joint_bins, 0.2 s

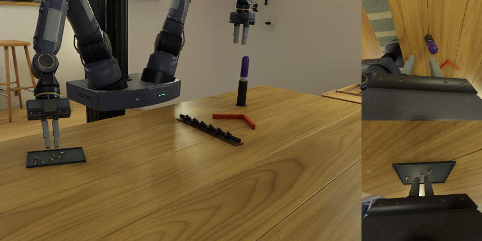R joints 38 29 -18 102 56 14 -84, 411 -569 37, 46 -19 -87, 37 93 0, 11. L joints -33 1 -41 98 -19 80 -105, 372 337 283, -1 -1 -100, 98 -18 -1, 38. Torso joints 456. Base. Camera 1264 -976 397, -65 70 -30, 72 69 5

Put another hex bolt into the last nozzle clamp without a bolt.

128 131 130 127 132 122 130 26 128 128 128 128 128 128 128 89 128 128 128 128
